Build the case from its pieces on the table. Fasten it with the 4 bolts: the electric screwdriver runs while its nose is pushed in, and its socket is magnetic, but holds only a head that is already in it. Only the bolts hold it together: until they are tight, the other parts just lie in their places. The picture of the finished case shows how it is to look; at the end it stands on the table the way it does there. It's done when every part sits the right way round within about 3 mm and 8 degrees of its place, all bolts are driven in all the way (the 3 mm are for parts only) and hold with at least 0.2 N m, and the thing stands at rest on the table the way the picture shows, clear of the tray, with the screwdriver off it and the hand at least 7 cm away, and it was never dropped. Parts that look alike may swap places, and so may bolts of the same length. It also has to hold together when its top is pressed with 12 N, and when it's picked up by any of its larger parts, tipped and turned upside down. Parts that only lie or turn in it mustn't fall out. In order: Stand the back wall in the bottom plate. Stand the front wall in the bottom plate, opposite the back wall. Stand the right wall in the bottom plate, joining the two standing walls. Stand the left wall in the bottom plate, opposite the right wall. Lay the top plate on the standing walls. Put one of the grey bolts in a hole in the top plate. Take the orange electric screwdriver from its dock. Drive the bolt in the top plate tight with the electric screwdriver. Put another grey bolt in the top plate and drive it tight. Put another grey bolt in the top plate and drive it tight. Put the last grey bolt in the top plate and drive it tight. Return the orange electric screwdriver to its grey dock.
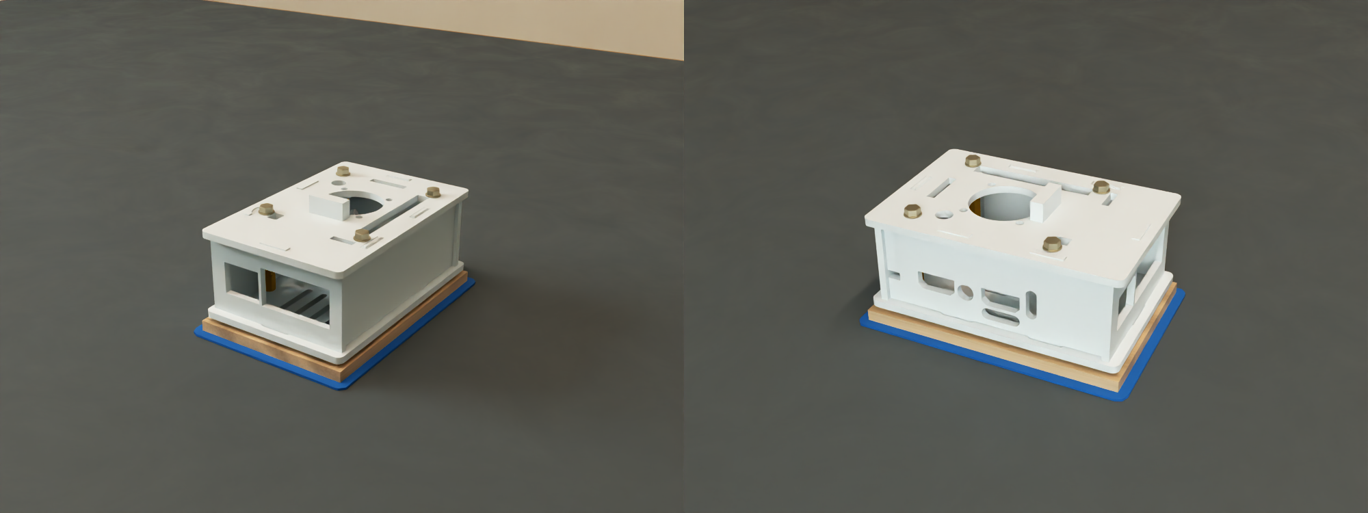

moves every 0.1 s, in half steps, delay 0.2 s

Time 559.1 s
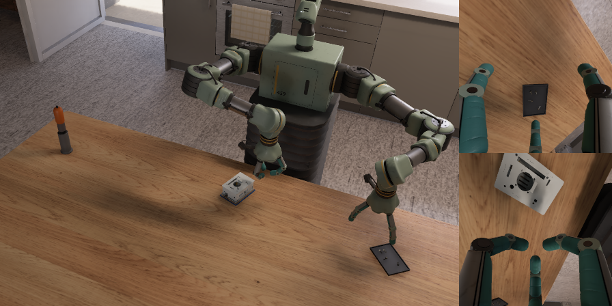C538 R546762562503600505564494576026t500479632i518510632m482510632e481689592 L634763510513598515563480575142t500582647i571459647m429459647e674703552

hold
hold
hold
hold
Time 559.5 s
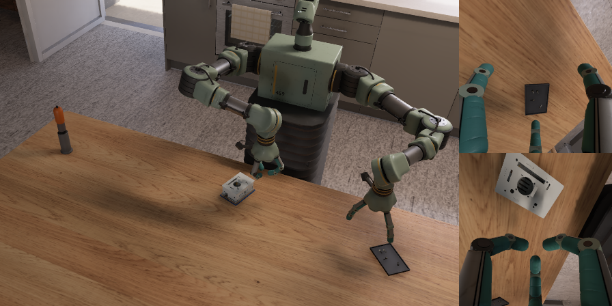C538 R542763563505600505565494576026t500479632i518510632m482510632e480689592 L630762511514598515563480575142t500582647i571459647m429459647e673703552

hold
hold
hold
hold
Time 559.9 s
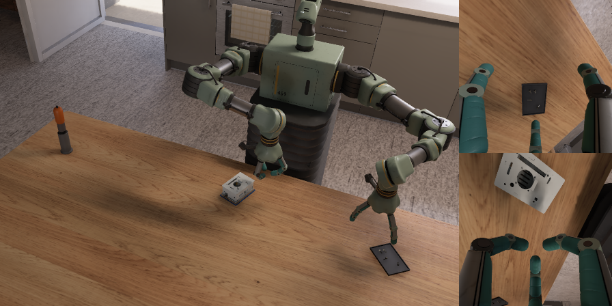C538 R544762562504600505564494576026t500479632i518510632m482510632e481689592 L632763511513598515563480575142t500582647i571459647m429459647e673703552

hold
hold
hold
hold
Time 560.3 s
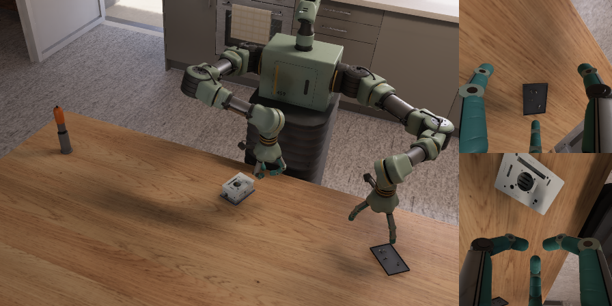C538 R544762562504600505564494576026t500479632i518510632m482510632e481689592 L632762511514598515563480575142t500582647i571459647m429459647e673703552

hold
R492496506 L500496500500506500500t500498501i497501501m503501501
R480496514 L502496496501516504500t500492503i489506504m511506504
R459494521 L506496491500534507500t500485504i480511506m520511506
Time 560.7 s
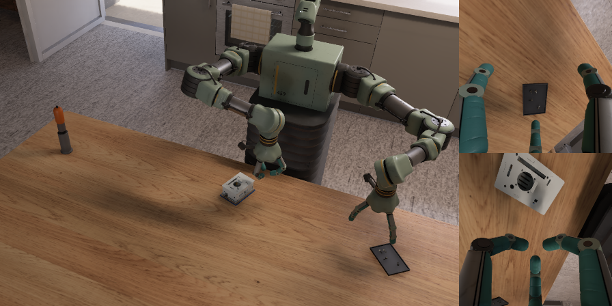C538 R544762562504600505564494576026t500479632i518510632m482510632e481689592 L632762511514598515563480575142t500582647i571459647m429459647e673703552

R434494531498500501500 L509496484501552512500t500477504i470517505m530517505
R411490539 L512496475499572516500
R394488551 L515496468500586517500t500483501i477513499m523513499
R384484557498500501500 L514498464498594518500t500493499i491505498m509505498
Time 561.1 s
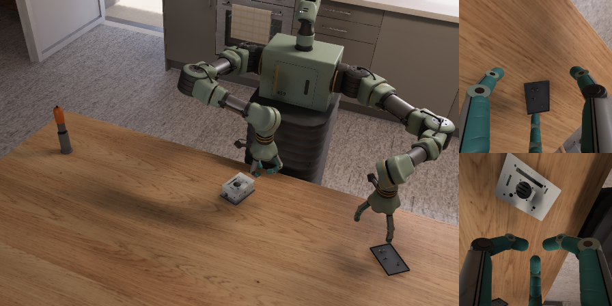C538 R538762565504600504564494576026t500479632i518510632m482510632e474688597 L632762509512598513576482563099t500563651i548472653m453472653e674703553

R376484560498500501500 L516498463498598518500t500488497i488507495m512507495
R370482562497500502500 L516498463495600518500t500481493i486509490m514509490
R368484562 L517496462494602516500t500474490i480512487m520512487
R366484563 L516500463493598515500t500480493i487507492m513507492
